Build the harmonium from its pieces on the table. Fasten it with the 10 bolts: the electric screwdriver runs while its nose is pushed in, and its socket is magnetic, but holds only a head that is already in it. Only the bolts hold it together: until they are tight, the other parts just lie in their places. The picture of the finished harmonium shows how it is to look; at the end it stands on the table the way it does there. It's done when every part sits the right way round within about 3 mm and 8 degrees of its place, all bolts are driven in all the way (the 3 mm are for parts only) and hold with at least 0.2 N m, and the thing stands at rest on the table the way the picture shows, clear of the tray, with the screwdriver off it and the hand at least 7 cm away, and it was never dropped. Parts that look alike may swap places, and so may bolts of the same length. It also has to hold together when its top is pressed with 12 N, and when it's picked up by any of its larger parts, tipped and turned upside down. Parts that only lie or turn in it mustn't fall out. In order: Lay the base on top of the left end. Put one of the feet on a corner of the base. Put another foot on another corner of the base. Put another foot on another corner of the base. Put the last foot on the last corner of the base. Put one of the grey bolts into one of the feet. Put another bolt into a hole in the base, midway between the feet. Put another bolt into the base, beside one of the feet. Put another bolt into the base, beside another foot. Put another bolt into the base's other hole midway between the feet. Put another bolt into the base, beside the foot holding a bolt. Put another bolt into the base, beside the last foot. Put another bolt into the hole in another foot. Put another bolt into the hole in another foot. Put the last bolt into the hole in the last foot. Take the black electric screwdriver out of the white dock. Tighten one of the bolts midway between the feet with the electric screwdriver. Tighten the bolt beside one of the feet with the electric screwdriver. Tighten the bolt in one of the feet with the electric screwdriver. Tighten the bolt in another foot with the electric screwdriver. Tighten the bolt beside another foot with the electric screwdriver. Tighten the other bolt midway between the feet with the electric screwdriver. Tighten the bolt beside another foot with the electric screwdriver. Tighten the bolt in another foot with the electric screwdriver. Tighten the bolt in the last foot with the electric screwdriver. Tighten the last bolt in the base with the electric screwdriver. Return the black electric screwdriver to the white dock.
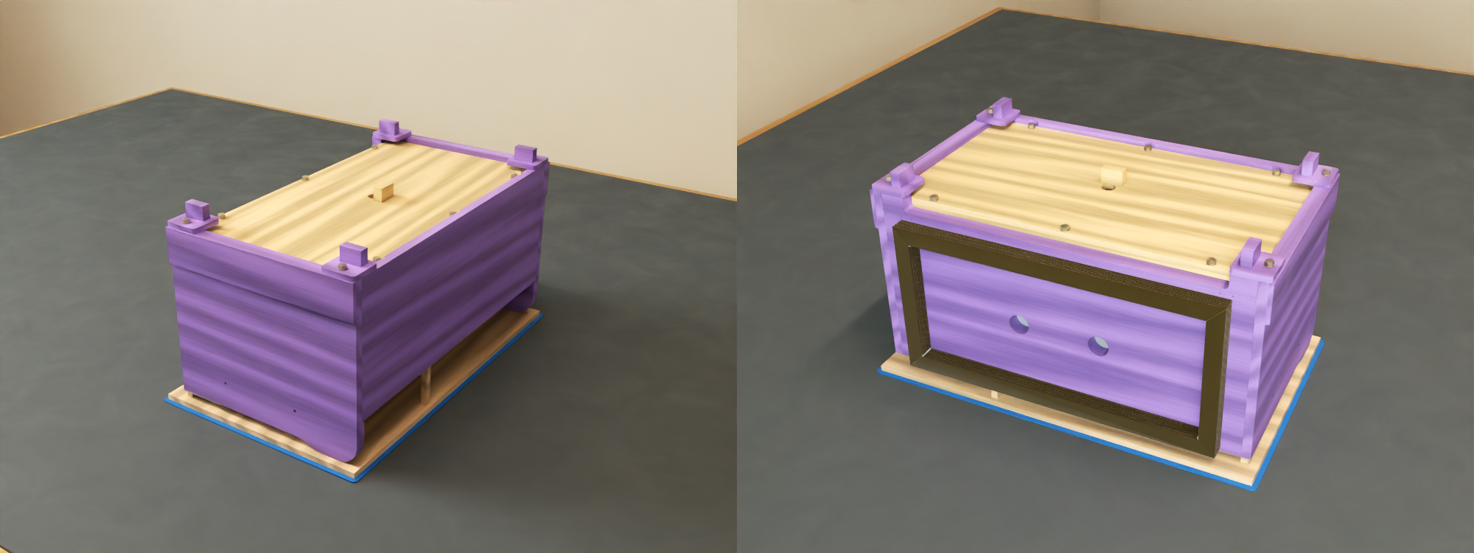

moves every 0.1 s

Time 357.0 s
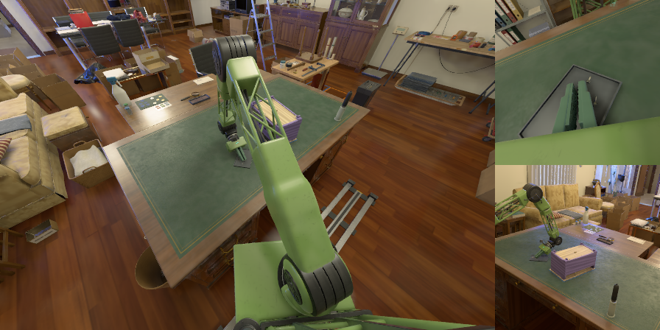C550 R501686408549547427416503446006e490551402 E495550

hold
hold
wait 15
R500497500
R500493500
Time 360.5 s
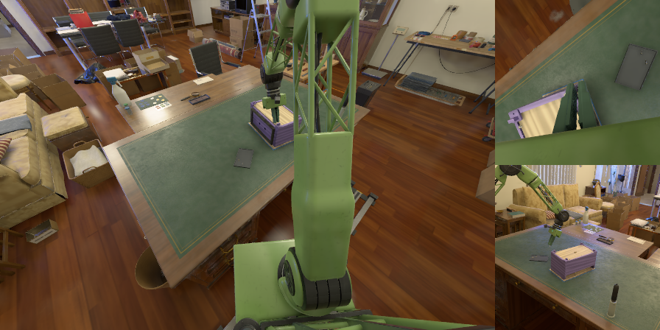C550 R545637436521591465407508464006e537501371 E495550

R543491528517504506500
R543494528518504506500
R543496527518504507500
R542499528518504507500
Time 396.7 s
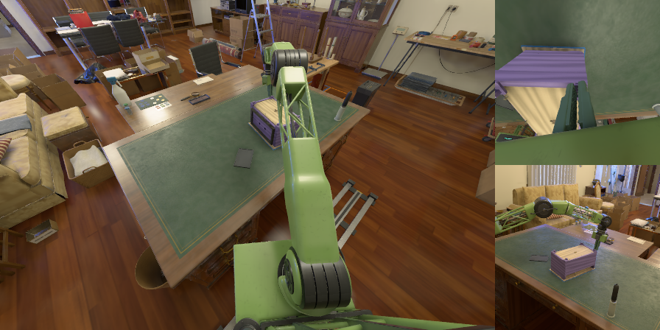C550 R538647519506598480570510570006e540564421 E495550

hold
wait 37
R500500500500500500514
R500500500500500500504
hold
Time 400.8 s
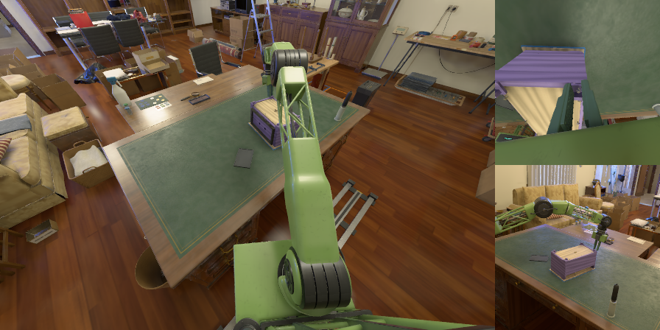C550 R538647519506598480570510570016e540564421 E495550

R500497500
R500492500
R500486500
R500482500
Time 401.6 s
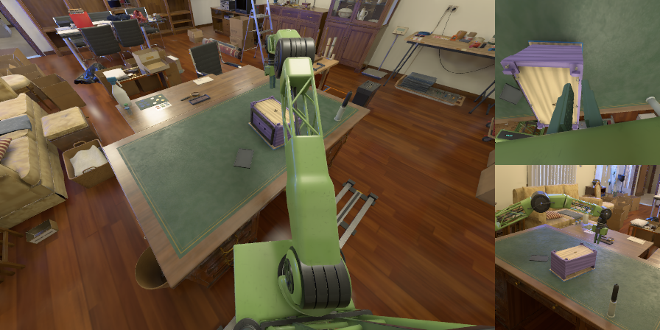C550 R541631517503599486570508571024e543552415 E495550

R511479493507501503500
R506484495504500502500
R503492498502500502500
R502494499
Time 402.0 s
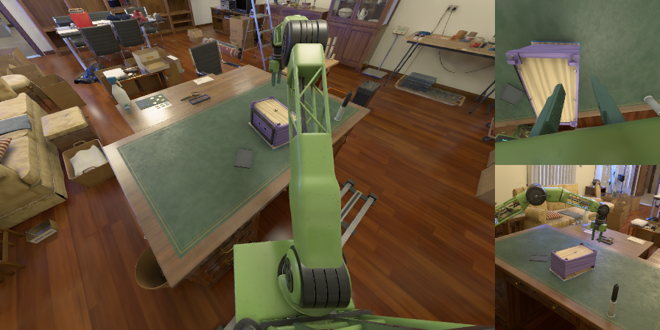C550 R544624515499600493570506571046e546542408 E495550

R502496500
R500500501501500500500
hold
R500499499
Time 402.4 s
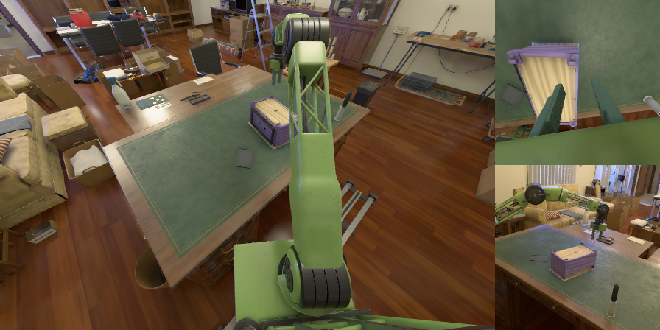C550 R545623515499600494570505571046e546541408 E495550

hold
hold
hold
B502497493
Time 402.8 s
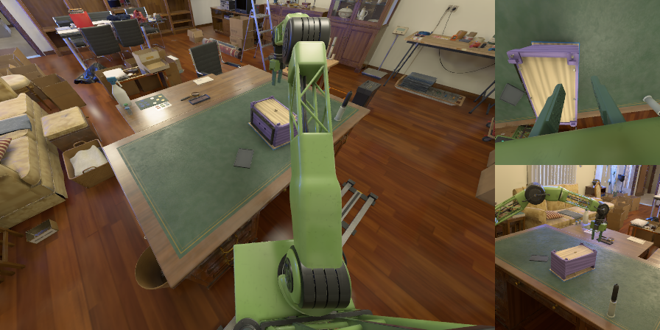C550 R545623515499600494570505571046e546540408 E495550

B507491479
B513484463
B517478448
B521474438
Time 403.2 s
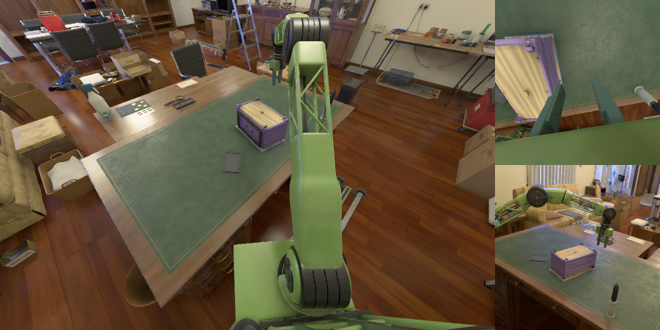C550 R545623515499600494570505571046e546540408 E495550

B525474433
B527475433
B526477437
B523482446
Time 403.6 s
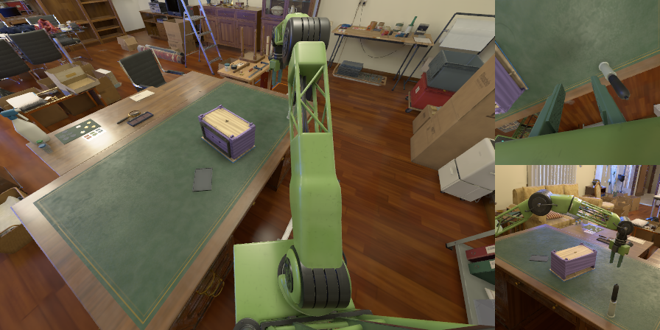C550 R545623515498600494570505571046e546540408 E495550

B517488459
B510493475
hold
hold
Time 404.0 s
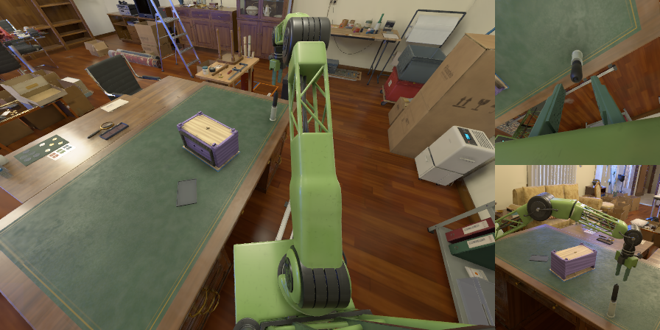C550 R545623515498600494570506571046e546540407 E495550

hold
hold
hold
hold
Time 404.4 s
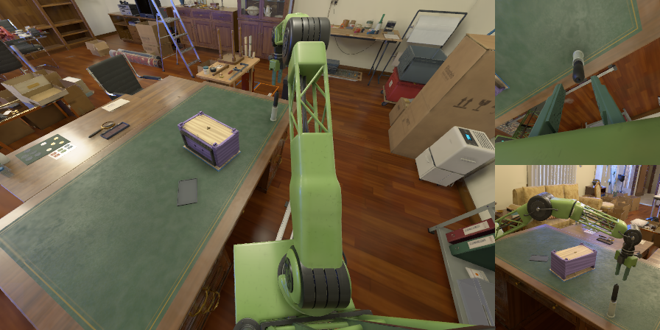C550 R545623515499600494570505571046e546540408 E495550

hold
hold
hold
hold
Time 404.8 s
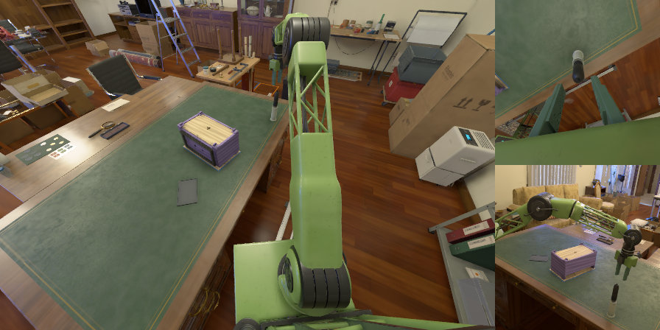C550 R545623515499600494570505571046e546540408 E495550

hold
hold
hold
hold
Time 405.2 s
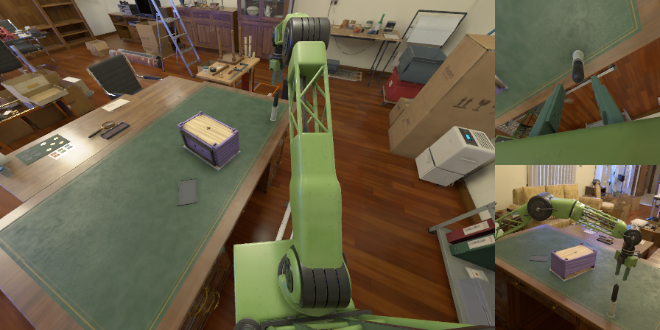C550 R545623515499600494570505571046e546540408 E495550

hold
hold
hold
R501504498501500500500
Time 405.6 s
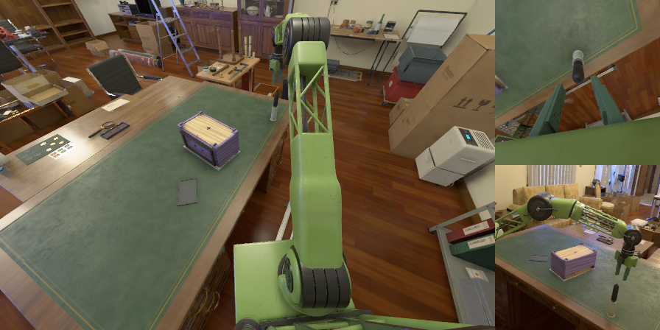C550 R545623515499600494570505571046e546540408 E495550

R503508496502500501500
R505510494504501502500
R506511493504501502500
R505511494503501501500
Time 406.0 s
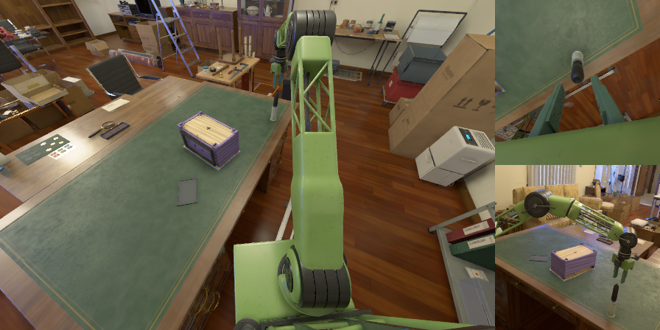C550 R547627512496600499571503571046e548536405 E495550

R502510498
R500507500
R499505500
hold
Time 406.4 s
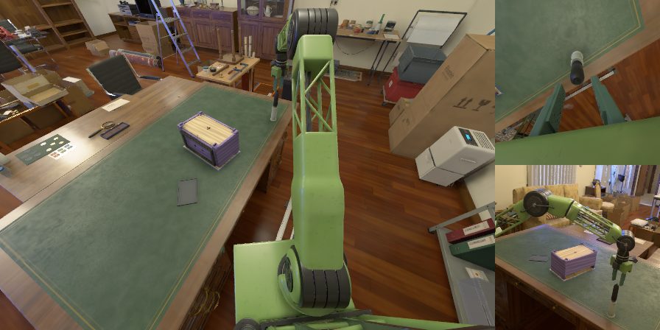C550 R547631512496600500571503570046e548535404 E495550

hold
hold
hold
hold
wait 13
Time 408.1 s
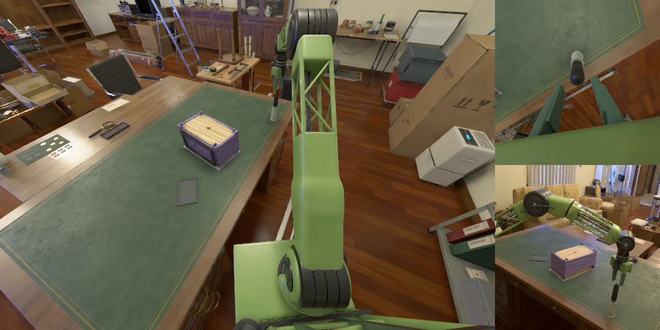C550 R547631512496600500571503570046e548535404 E495550

R500502500
R500507500
R500515500
R500522500
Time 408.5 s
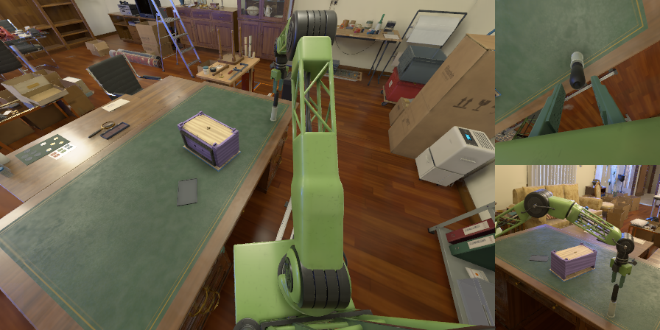C550 R547635512496600500571503570046e548536405 E495550

R500527500
R501531500
R501529500
R500522501
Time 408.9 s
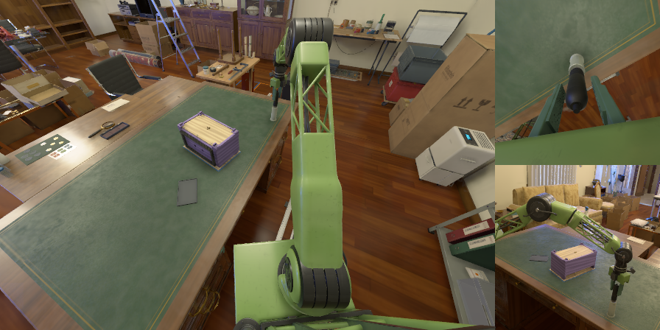C550 R547648512496600500571503570046e548541408 E495550

R500515500
R500512500
R500510500
R500507500
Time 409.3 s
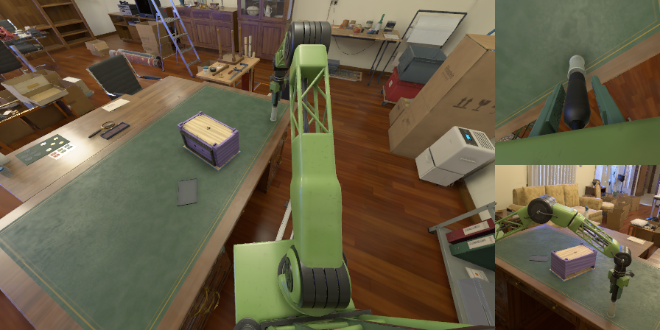C550 R547653512496600500571503570046e548543409 E495550

R500504500
hold
R500500500500500501460
R500500500500500501460
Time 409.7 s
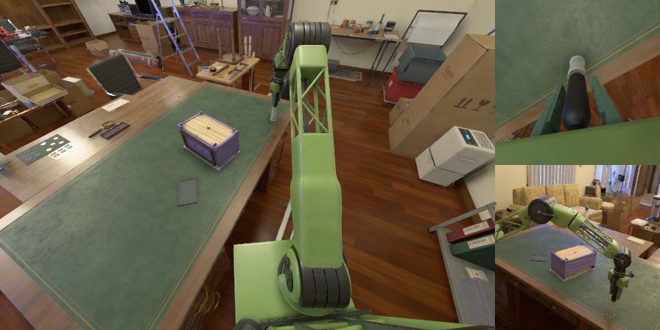C550 R547653512496600500571503570043e549543410 E495550

R500500500500500500460
R500500500500500500490
R500500501501500500490
R500500501501500500490
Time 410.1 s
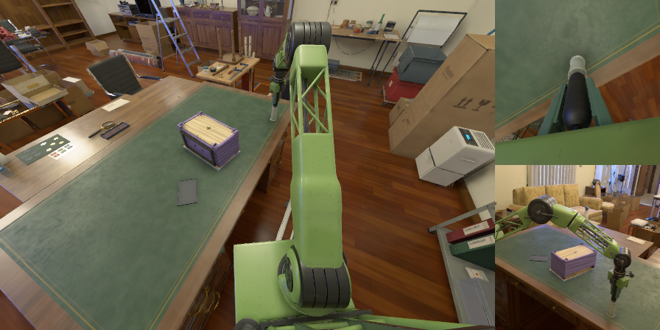C550 R547653512495600500571503570030e549543410 E495550

hold
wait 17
R500497501
R500492501
R500485500
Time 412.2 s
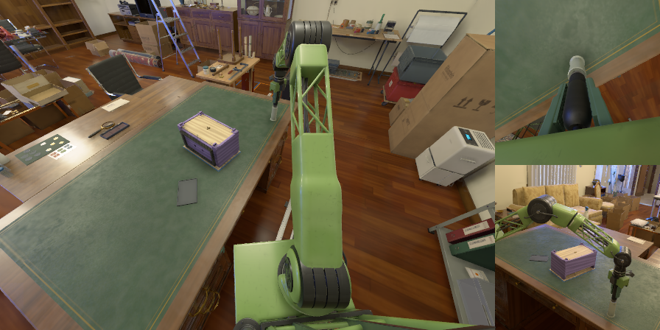C550 R547651512495600500571503570030e549543409 E495550

R500479500
R500472500
R501464500
R501456500
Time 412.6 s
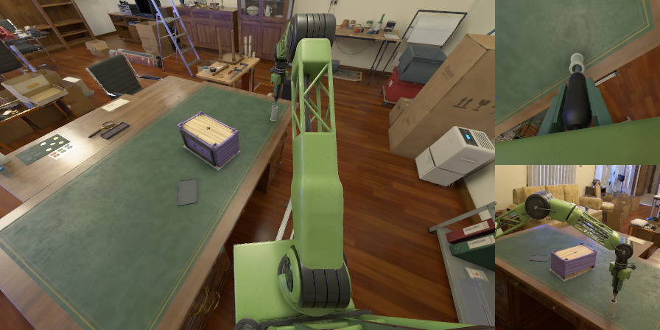C550 R547641512495600500571503570030e549538406 E495550

R500453500
R499454499
R500452497
R499454489500499500500
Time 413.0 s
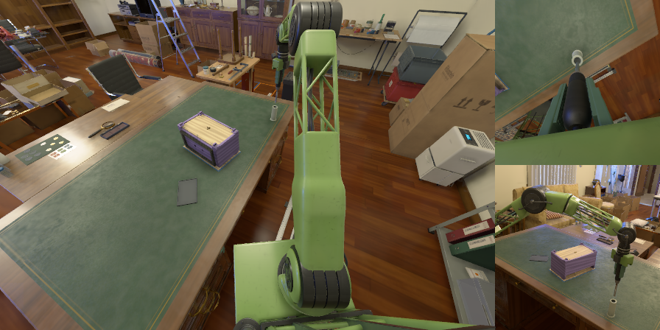C550 R547620511495600500571503570030e549532401 E495550

R497465475
R495474467500498500500
R495479469
R496483478499499500500
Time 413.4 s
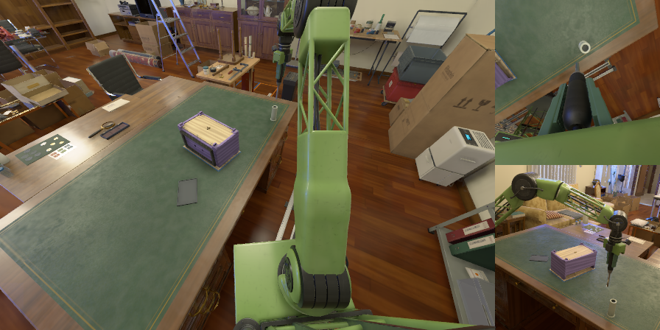C550 R546607498495600501569503572030e548518390 E495550

R498487486
R499490491
R499493495500499500500
R499495497
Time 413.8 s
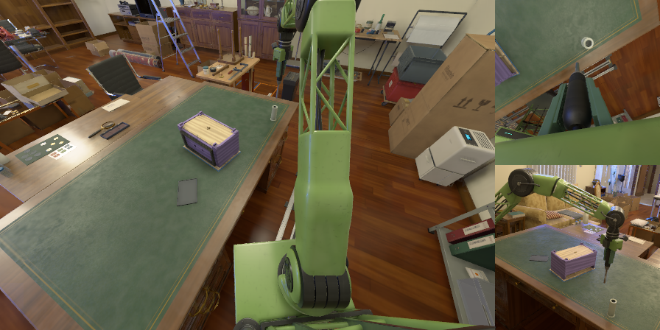C550 R545603495495600500569503573030e547514386 E495550

hold
hold
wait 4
B496502505
B486508518
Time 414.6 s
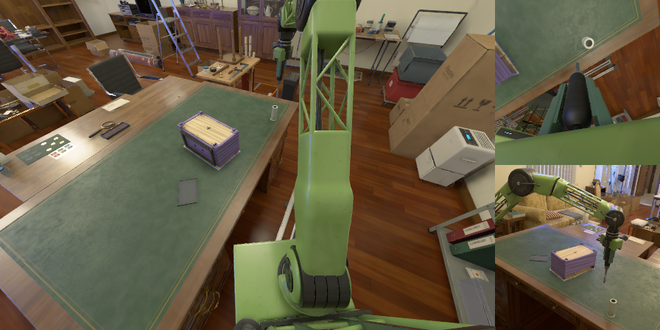C550 R545603495495600500569503573030e547513385 E495550

B473516535
B462524550
B455530560
B454534563
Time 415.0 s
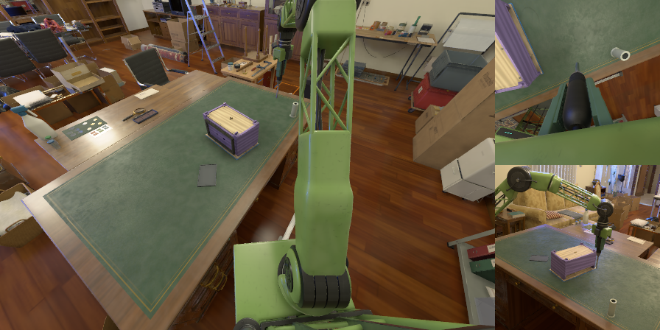C550 R545603495495600500569503573030e547513385 E495550

B458534560
B465531552
B475524539
B486514523
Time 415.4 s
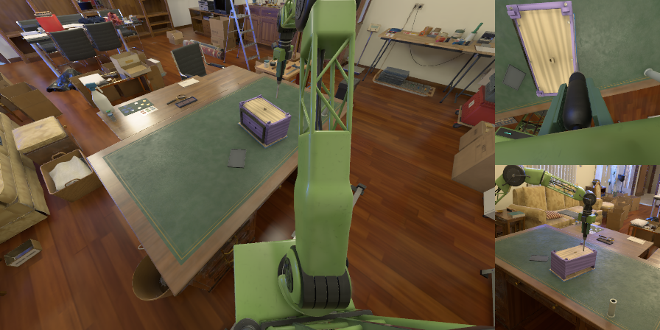C550 R545603495496600500569503573030e548513385 E495550

hold
hold
hold
hold
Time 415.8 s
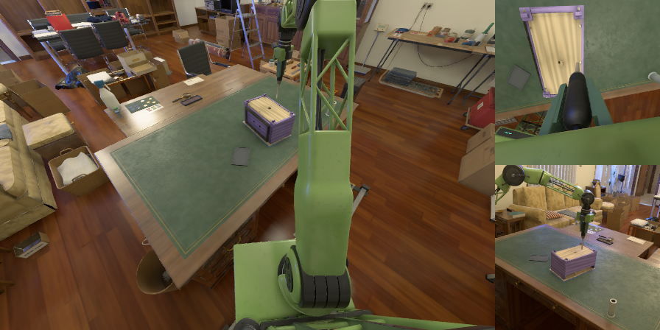C550 R545603495495600500569503573030e547513385 E495550

hold
hold
hold
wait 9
R500500499
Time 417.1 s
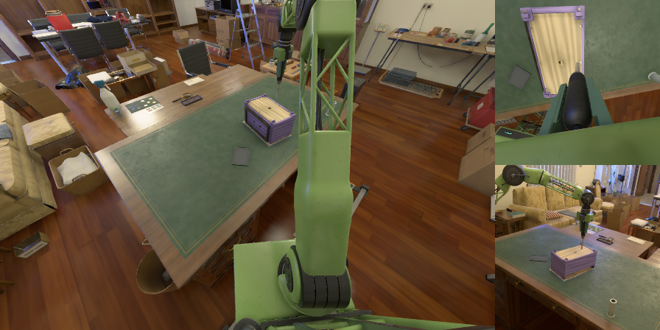C550 R545603495495600500569503573030e547513385 E495550

R499504497
R498507495
R497509493
R498509493
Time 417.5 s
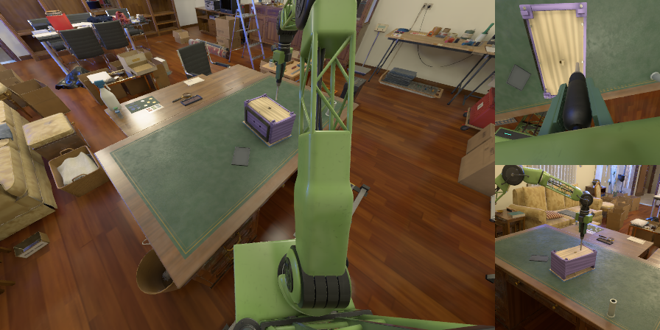C550 R544606493495600500569503573030e547512384 E495550

R499508495
R499506499
R500505500
R500503500
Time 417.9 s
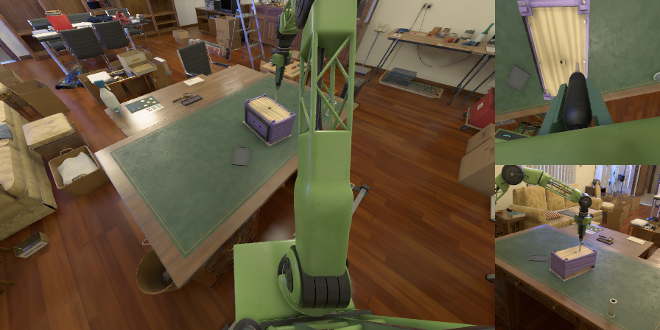C550 R544609492495600500569503573030e547512384 E495550

hold
hold
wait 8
R501500500
R504501502
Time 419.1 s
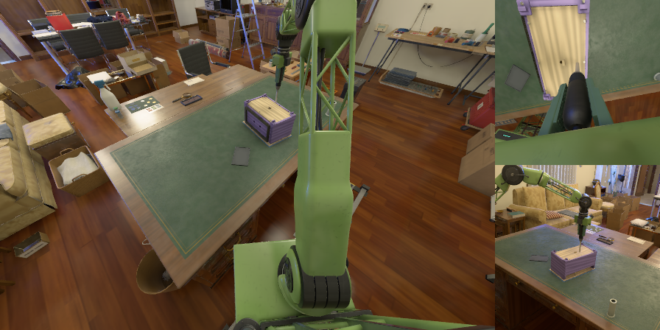C550 R544610492495600500569503573030e547512384 E495550

R507503505
R510505507
R510505507
R507505504
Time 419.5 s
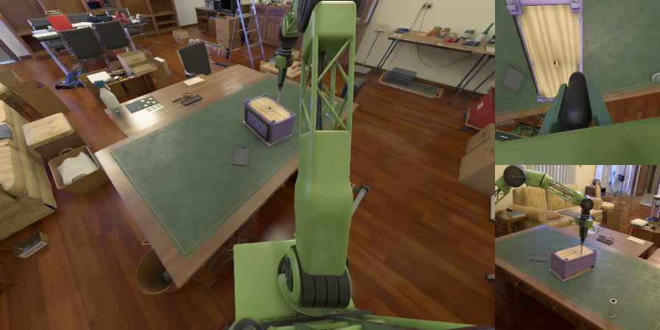C550 R548612494495600500569503573030e549515387 E495550

R502506502
R500505500
R500503500
R500502500
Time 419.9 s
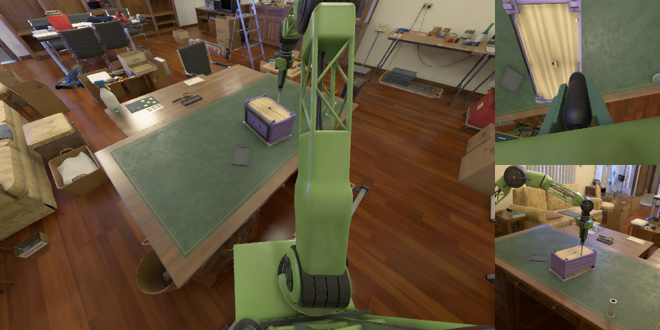C550 R548614495495600500569503573030e549516388 E495550

R500503500
R500504500
R500506500
R500505500
